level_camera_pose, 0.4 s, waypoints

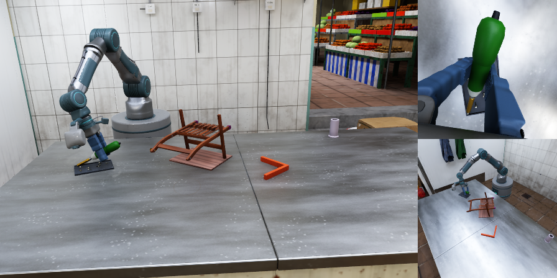R -437 490 1254, 35 94 -2, 2 -2 -100, 25. Base. Camera 534, -1 32 95, 100 3 0
R391622563535594498502498400025 B500500500

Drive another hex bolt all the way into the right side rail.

R390622564535593498502497400000
